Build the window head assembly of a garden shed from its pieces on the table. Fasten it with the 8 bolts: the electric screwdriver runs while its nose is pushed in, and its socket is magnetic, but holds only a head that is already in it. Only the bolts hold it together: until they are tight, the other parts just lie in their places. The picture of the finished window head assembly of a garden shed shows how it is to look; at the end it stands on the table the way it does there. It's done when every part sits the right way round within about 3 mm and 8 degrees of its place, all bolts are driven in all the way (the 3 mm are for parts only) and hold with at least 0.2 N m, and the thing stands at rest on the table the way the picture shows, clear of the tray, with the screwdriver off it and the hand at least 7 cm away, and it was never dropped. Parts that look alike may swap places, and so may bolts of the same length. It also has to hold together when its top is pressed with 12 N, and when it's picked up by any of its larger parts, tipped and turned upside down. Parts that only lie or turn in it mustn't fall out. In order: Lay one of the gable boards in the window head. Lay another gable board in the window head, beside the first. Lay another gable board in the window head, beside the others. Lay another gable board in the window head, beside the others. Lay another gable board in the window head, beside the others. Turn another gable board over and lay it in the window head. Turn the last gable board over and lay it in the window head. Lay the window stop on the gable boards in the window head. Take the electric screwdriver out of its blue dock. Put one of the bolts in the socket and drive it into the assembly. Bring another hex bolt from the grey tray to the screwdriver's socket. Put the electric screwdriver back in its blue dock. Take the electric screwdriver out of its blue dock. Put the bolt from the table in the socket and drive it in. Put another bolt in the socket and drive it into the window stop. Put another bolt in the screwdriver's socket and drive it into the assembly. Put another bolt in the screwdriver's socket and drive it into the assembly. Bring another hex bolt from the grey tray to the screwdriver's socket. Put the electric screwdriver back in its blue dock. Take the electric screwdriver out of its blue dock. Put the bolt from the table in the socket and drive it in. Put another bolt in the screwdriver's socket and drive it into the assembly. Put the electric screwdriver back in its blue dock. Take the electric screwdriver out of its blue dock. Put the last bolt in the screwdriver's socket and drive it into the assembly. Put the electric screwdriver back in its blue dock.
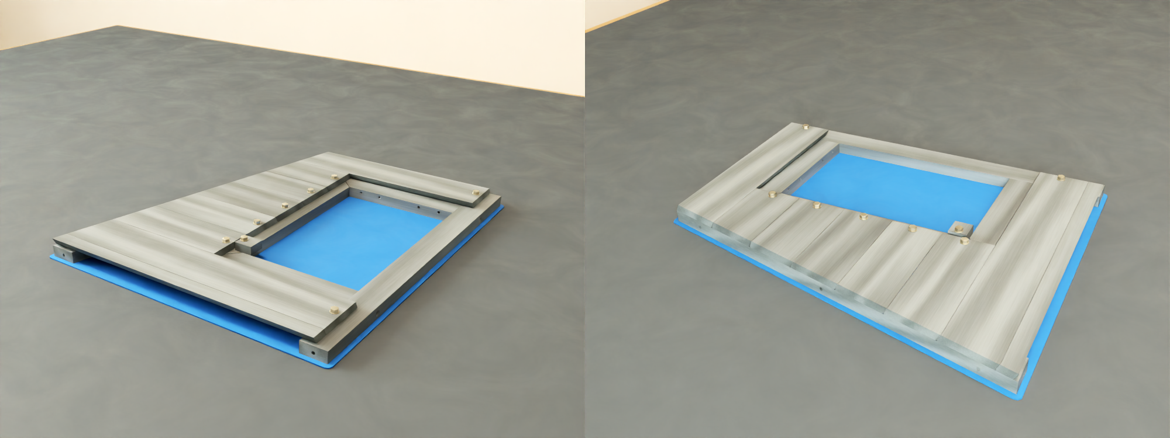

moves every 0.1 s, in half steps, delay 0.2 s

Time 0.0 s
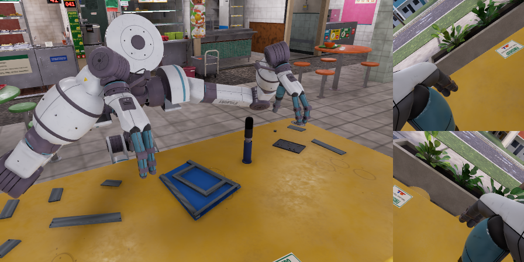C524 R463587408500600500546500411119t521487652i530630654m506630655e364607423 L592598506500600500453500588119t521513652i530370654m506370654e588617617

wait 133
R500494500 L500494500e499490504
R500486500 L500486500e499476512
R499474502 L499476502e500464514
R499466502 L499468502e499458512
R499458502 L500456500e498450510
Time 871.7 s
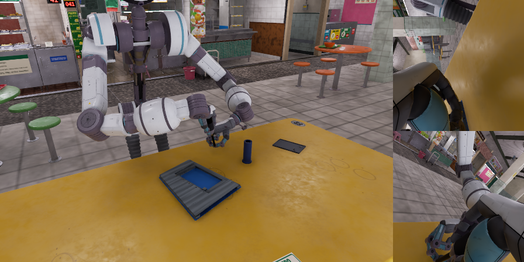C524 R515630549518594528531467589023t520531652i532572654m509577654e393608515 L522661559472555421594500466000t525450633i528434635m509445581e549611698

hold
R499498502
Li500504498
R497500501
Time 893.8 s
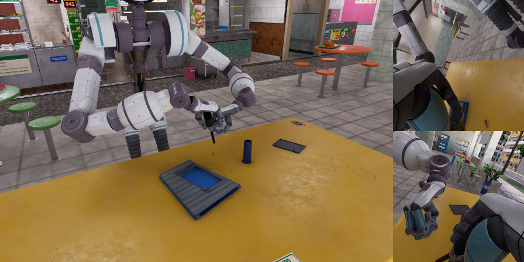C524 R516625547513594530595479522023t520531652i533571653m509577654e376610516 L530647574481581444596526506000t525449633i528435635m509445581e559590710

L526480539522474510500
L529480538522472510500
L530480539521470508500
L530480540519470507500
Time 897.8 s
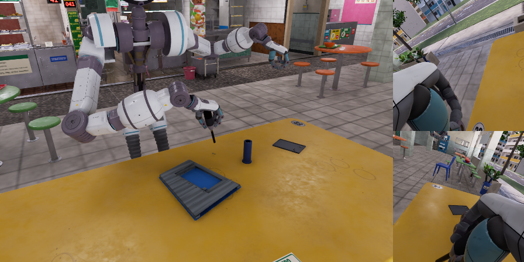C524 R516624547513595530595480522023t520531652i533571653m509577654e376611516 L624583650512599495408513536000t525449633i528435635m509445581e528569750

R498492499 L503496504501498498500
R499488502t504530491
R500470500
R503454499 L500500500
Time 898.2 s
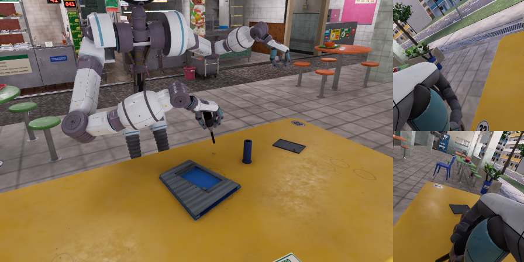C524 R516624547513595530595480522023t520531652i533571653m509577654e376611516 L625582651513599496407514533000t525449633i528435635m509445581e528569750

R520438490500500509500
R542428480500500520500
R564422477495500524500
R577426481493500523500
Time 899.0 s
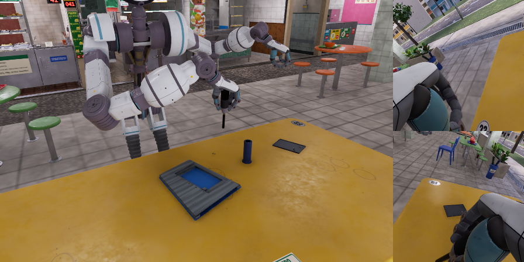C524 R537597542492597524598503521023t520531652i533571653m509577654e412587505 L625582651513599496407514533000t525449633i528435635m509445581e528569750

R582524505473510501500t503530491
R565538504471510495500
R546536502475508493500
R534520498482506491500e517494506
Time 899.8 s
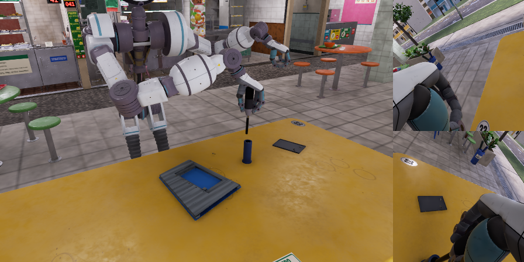C524 R560604541493600497599507509023t520531652i533571653m509577654e432578509 L625582652513599496407514533000t525449633i528435635m509445581e528569750

hold
hold
hold
hold
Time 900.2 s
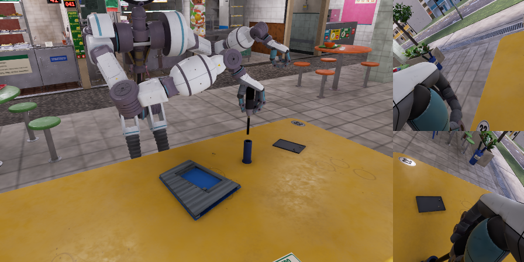C524 R560604542494600497599506509023t520531652i533571653m509577654e432578509 L625582652513599496407514533000t525449633i528435635m509445581e528569750

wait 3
R500500500
R500506500
R499516502
R499522502
R500520500
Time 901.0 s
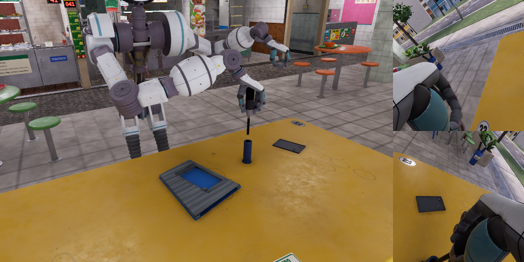C524 R560606542494600497599506509023t520531652i533571653m509577654e432579510 L625582652513599496407514533000t525449633i528435635m509445581e528569750

R501512498
R501506498
hold
hold
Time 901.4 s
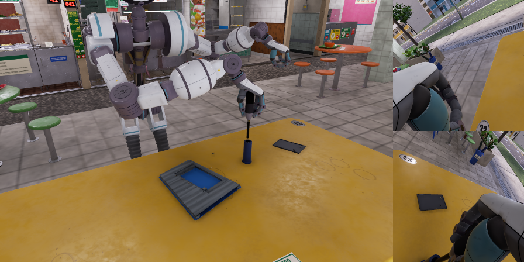C524 R560609541494600497599506509023t520531652i533571653m509577654e431581510 L625582651513599496407514533000t525449633i528435635m509445581e528569750

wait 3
R500502500
R500506500
R499508502
R499508502
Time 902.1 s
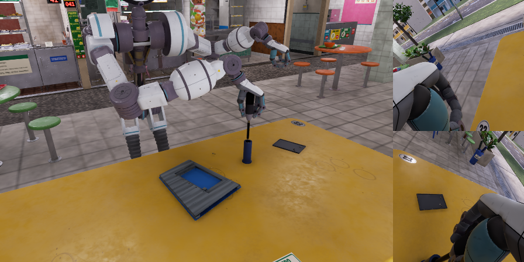C524 R561610541494600497599506509023t520531652i533571653m509577654e431582511 L625582652513599496407514533000t525449633i528435635m509445581e528569750

R502508501
R502506501
R500506500
R500506500
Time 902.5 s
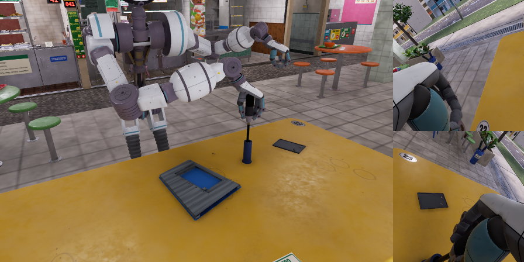C524 R561613542494600497599506509023t520531652i533571653m509577654e431583511 L625582652513599496407514533000t525449633i528435635m509445581e528569750

R500506500
R499506502
hold
hold
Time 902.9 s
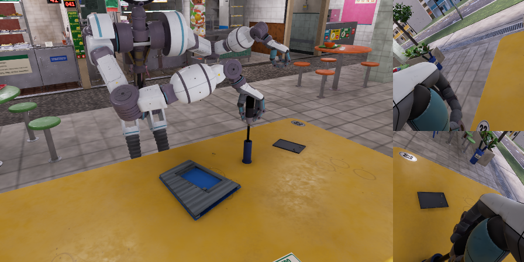C524 R561615542494600497599506509023t520531652i533571653m509577654e431584511 L625582651513599496407514533000t525449633i528435635m509445581e528569750

hold
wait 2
R500502500
R500510500
R500522500
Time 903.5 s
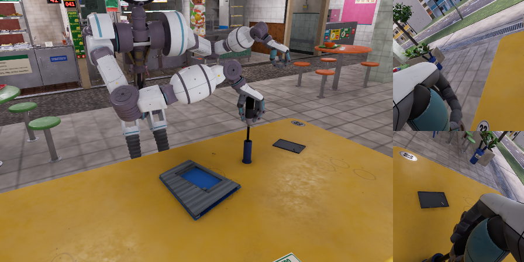C524 R561615542494600497599506509023t520531652i533571653m509577654e430584512 L625582652513599496407514533000t525449633i528435635m509445581e528569750

R499536502
R499546502
R500550500e492518507
R500548500
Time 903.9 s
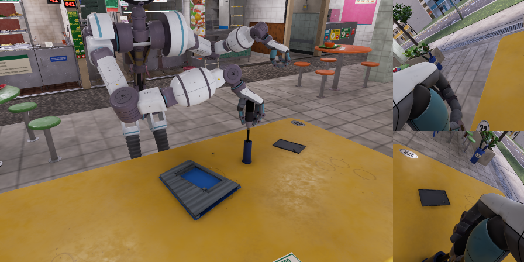C524 R561623542494600497599506509023t520531652i533571653m509577654e429588513 L625582652513599496407514533000t525449633i528435635m509445581e528569750

R500544500
R500536500
R500524500
R498512499
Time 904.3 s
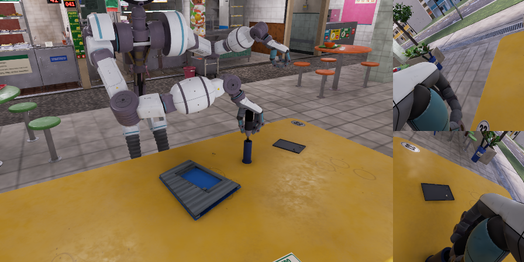C524 R561632542494600497599506509023t520531652i533571653m509577654e428592515 L625582651513599496407514533000t525449633i528435635m509445581e528569750

hold
R500498500
hold
hold
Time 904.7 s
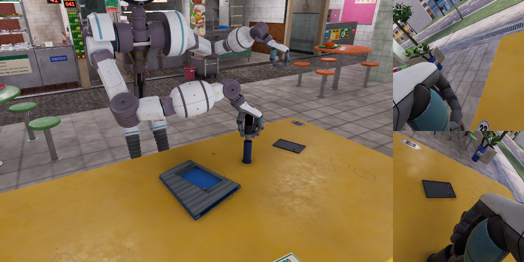C524 R561635542494600497599506509023t520531652i533571653m509577654e428593516 L625582651513599496407514533000t525449633i528435635m509445581e528569750

hold
R500500500
R500504500
R500508500
R500508500
R499508502
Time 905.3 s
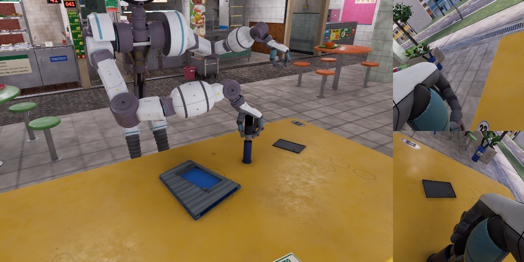C524 R561636542494600497599506509023t520531652i533571653m509577654e428594516 L625582652513599496407514533000t525449633i528435635m509445581e528569750

R499508502
R499510502
R499510502
R499508502
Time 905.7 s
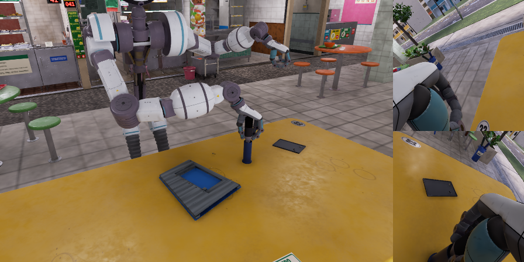C524 R561639542494600497599506509023t520531652i533571653m509577654e427595517 L625582652513599496407514533000t525449633i528435635m509445581e528569750

R499494502t503530491
hold
hold
hold
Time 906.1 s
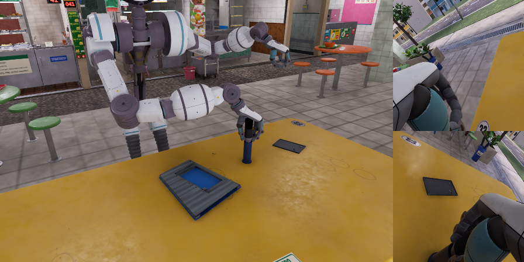C524 R561639542495600497599506509023t520531652i533571653m509577654e427595517 L625582651513599496407514533000t525449633i528435635m509445581e528569750

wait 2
R499500502t502521494i499490496m499488495
Rt500506499i500497499m500496499
Rt500499500i500501500m500501500
hold
Ri499501500
Rt501500500i499501500m500500499
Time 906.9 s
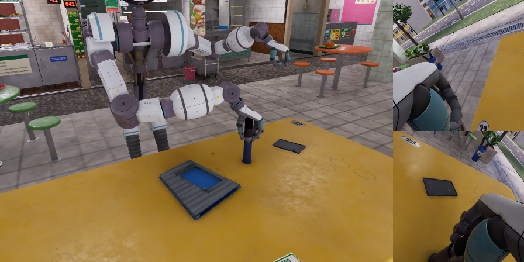C524 R561639542495600497599506509027t520529653i533573654m509579655e427595517 L625582651513599496407514533000t525449633i528435635m509445581e528569750

Rt500497500i500503500m500502499
Rt501494500i500511500m500508499
Rt501491500i501518500m500513499
Rt501492500i501517500m500513500
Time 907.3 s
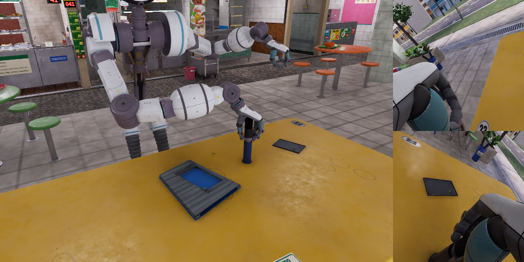C524 R561639542495600497599506509031t520527653i533575654m509582654e427595517 L625582652513599496407514533000t525449633i528435635m509445581e528569750

Rt501496501i501510501m500507501
Rt500500501
Rt500503500
Rt500503500
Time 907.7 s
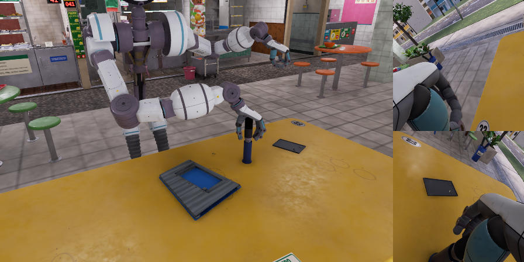C524 R561639542494600497599506509055t521519653i534594654m509595654e427595517 L625582652513599496407514533000t525449633i528435635m509445581e528569750

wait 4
R500498500t500497500i500503500m500502500
R500494500
R500484500t500497500i500503500m500503500
R500472500t500495500i500505500m500505500
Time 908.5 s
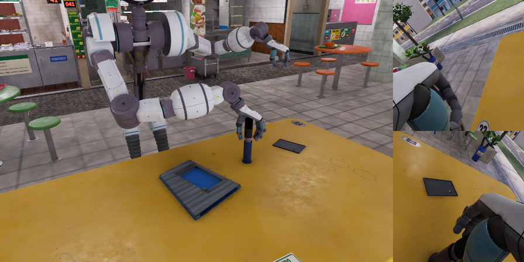C524 R561638542494600497599506509056t521520653i534596655m509596655e427595517 L625582652513599496407514533000t525449633i528435635m509445581e528569750

R498458499t500498500i500503500m500502500
R498444499t500495500i500505500m500505500
R498430499t500496500i500504500
R499424502
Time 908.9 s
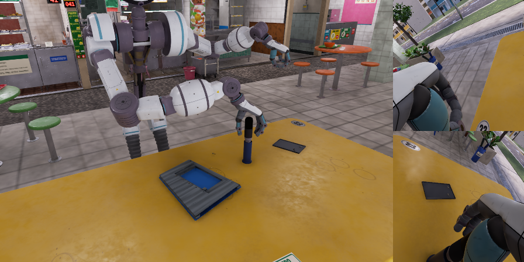C524 R561630542495600497599506509063t521517653i534600655m509600655e428591515 L625582652513599496407514533000t525449633i528435635m509445581e528569750

R500424500
R501428498m500501500e514458484
R503442499
R503458499
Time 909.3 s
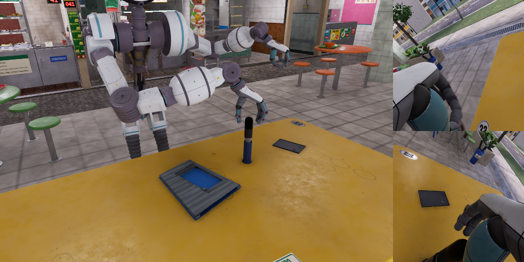C524 R561612542495600497599506509070t521513653i534603655m509603655e430584512 L625582652513599496407514533000t525449633i528435635m509445581e528569750

R502478501
R500488500
hold
hold
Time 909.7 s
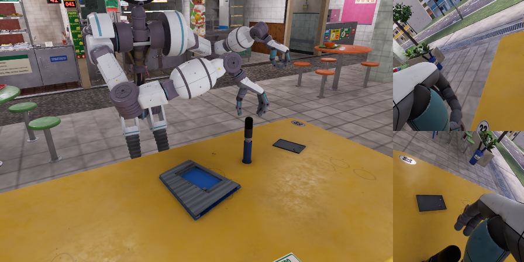C524 R561607542495600497599506509070t521513653i534603655m509603655e432580511 L625582652513599496407514533000t525449633i528435635m509445581e528569750

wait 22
R500506500
R499516497502500501500
R498530495505500503500
R499544493507500503500
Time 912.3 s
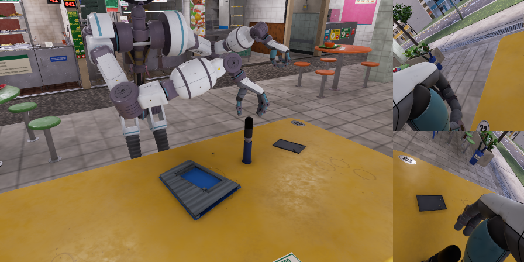C524 R561609542494600498599506509070t521513653i534603655m509603655e432581511 L625582652513599496407514533000t525449633i528435635m509445581e528569750

R499554493508500502500
R498558495506500501500m500499500
R500556496t500501500i500499500
R503554499502500501500i499500500
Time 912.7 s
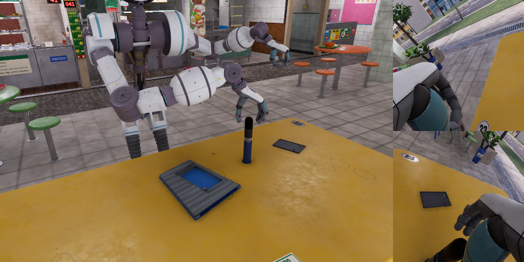C524 R560621540492600503599508510070t521513653i534603655m509603655e430587513 L625582651513599496407514533000t525449633i528435635m509445581e528569750

R502552501t500502500i500499500m500499500
R499548502t501506500i500498500m500497500
R499540502t501509499i500496499m500496499e492514503
R500526500t500499500i500499500m500500499
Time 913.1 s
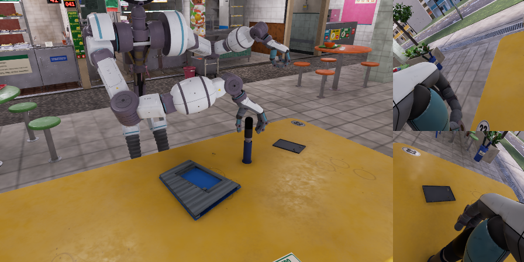C524 R560631541492600504599508510066t521515653i534602655m509602655e429592516 L625582652513599496407514533000t525449633i528435635m509445581e528569750

R501512498m500501500
hold
Rt500498500
hold
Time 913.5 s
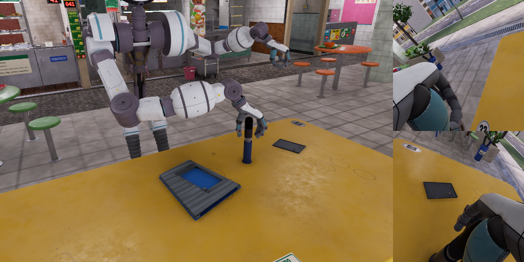C524 R561635540492600504599508509066t521515653i534601655m509601654e428593516 L625582652513599496407514533000t525449633i528435635m509445581e528569750

hold
Rt500501500i500499500m500499500
R500506500t500503500
R500514500t500507500i500497500m500497500
R500518500t501515499i500493500m500493499
R500514500t501520497i499489499m499490498
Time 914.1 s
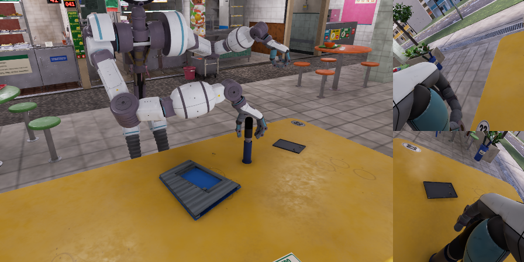C524 R560636540492600504599508509062t521517653i534600655m509600654e428594516 L625582652513599496407514533000t525449633i528435635m509445581e528569750

R500510500t502522496i499487499m499488498
R500510500t499493501i501500500m500500501
R502512501t499487502i501504501
R502510501t499485502
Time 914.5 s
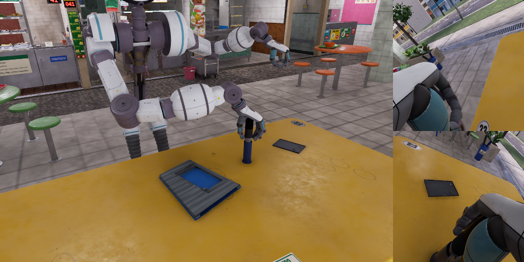C524 R560638540492600504599508509036t522532652i533588654m508589653e428595517 L625582652513599496407514533000t525449633i528435635m509445581e528569750

Rt499490501i500502500
hold
Rt500498500
Rt500501500i500498500m500499500
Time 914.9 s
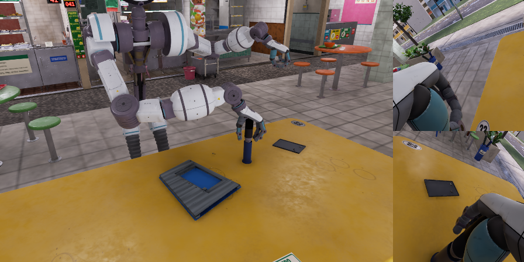C524 R561639541492600504599508510057t521516654i534594655m509594654e428595517 L625582652513599496407514533000t525449633i528435635m509445581e528569750

Rt501502499i500495500m500496500
Ri500495500m500495500
Ri500495500m500495500
Rt500501500i500495500m500495500
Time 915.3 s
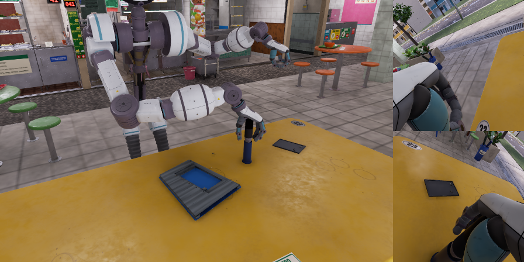C524 R561639541492600504599507510051t521518653i534589655m509590654e428595517 L625582652513599496407514533000t525449633i528435635m509445581e528569750

Ri500495500m500495500
Ri500495500m500495500
Ri500495500m500495500
Ri500495500m500495500
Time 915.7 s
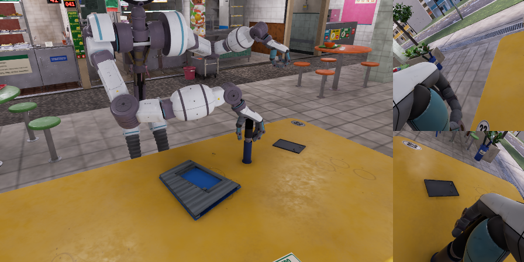C524 R561639541492600504599507510045t521519653i534583655m509584654e428595517 L625582652513599496407514533000t525449633i528435635m509445581e528569750

Ri500495500m500495500
Ri500495500m501500500
Ri500495500m500501500
Rt500506500i500498499m500497499
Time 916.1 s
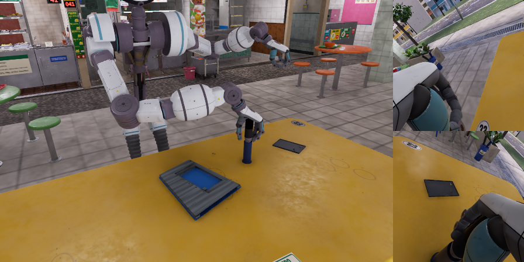C524 R561639541492600504599507510041t521519653i534578655m509581655e428595517 L625582652513599496407514533000t525449633i528435635m509445581e528569750

Rt501520498i499493498m499490497
Rt502532493i498487495m499485494
R498506499t503532491i497483493m499482492
Rt502525492i497483493
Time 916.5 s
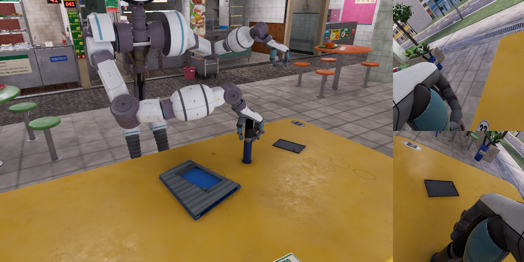C524 R561639541492600504599507510026t522531652i534575654m509579654e428595517 L625582652513599496407514533000t525449633i528435635m509445581e528569750

Rt502527492i496480493m499479492e504580571
hold
R496502498
R498498499t503530491i497483494m499481492
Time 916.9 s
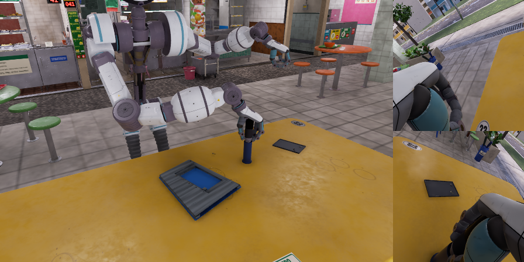C524 R561639541493600505599507510024t522532652i533574654m509578655e428605526 L625582652513599496407514534000t525449633i528435635m509445581e528569750

R496486498
R496472498
R496452498
R498432499e507464475
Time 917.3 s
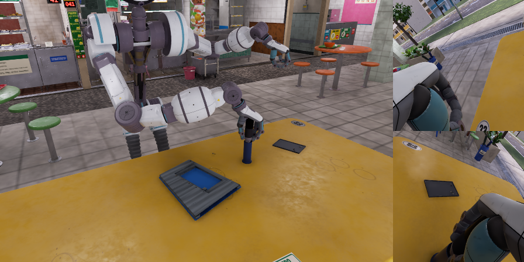C524 R561637541492600504599508509024t522531652i533574655m510578655e429604525 L625582651513599496407514533000t525449633i528435635m509445581e528569750

R500420500e507440457
R500416500
R498416499e513454473
R498418499
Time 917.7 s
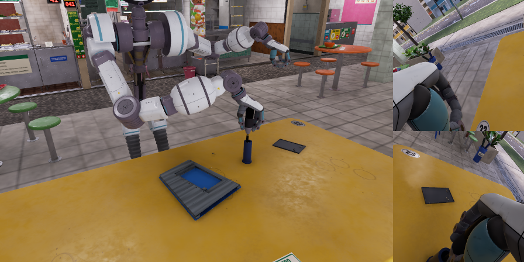C524 R560621540492600503599507509024t522531652i533574655m510578655e430595519 L625582651513599496407514533000t525449633i528435635m509445581e528569750

R498430499
R500452500
R502476501
R502488501
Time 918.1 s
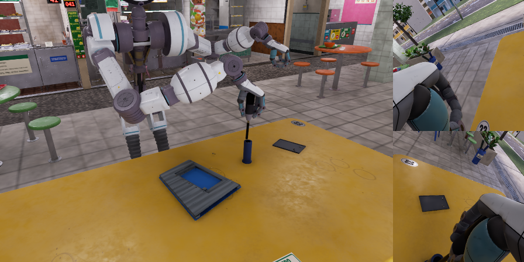C524 R560607540492600504599508509024t522531652i533574655m510578655e433588516 L625582652513599496407514533000t525449633i528435635m509445581e528569750

R500496500
hold
hold
Rt502530490
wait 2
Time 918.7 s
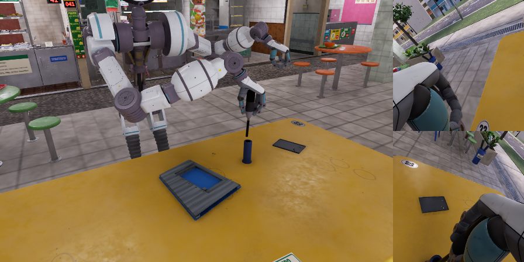C524 R560606540492600504599508510024t522531652i533574655m510578655e434587515 L625582652513599496407514533000t525449633i528435635m509445581e528569750

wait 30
Rt501530491
hold
hold
hold
hold
hold
hold
Rm498481491
hold
R496498498 L496502498500502500500t500499499i500500499m500500502
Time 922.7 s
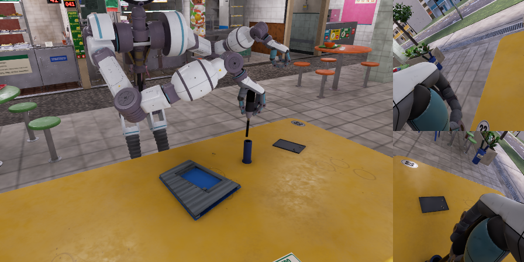C524 R560606540492600504599508510024t521531652i533574655m509578655e434588515 L625582652513599496407514533000t525449633i528435635m509445581e528569750

R492496494i498483494 L492504494500504500500t500504499i500495500m500501506
R478496485 L484510488499512502500t500507500i499492501m500503507
R464496474 L476516480500520504500t500507500i499493501m500501508
R444496460500498500500i497484494 L467522476499528506500m500500507
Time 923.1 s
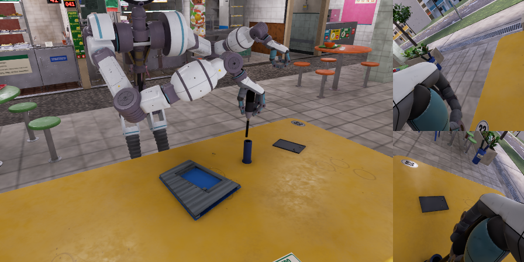C524 R559606539492600504599508510024t521531652i534573655m509578655e432588514 L624583650513599495408514536000t524451633i528433634m509446585e527569751

R427492448500496500500 L460526472497534507500
R415492442500496500500e417502465 L456530471497536507500
R413492441500496500500 L457528469497536507500
R415494442500496500500 L460528468495536506500
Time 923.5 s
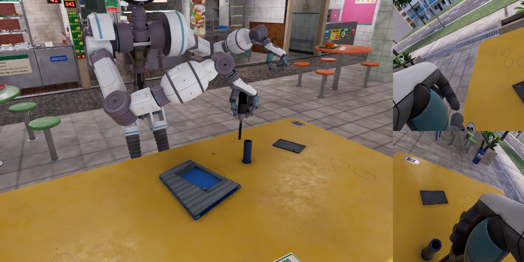C524 R546605530492600503599507511024t521531652i534573655m509578655e417589508 L617588645507599493417510555000t524456633i527427635m509446593e525570751

R415498442502496501500 L460530468495536506500
R415494440502496501500t502530491 L460530468495536506500e500500500
R414488438500496500500 L459528465495538506500
R414488438499496502500 L458528467493538506500
